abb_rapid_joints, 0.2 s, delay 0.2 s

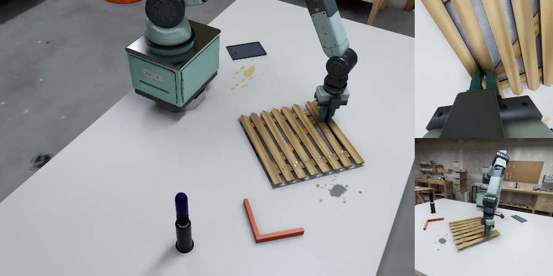R joints -28 63 -17 88 29 34 50, 508 125 34, -1 0 -100, -82 -57 1, 13. Camera 681 -920 958, -36 59 -72, 85 52 0
MoveAbsJ [-28.5,63.4,-17.3,88.3,29.5,33.6,50.5], vmax, fine, tool0;
g_MoveTo 13.3;

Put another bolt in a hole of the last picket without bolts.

MoveAbsJ [-28.3,63.2,-17.0,88.6,29.7,33.0,50.2], vmax, fine, tool0;
g_MoveTo 21.3;
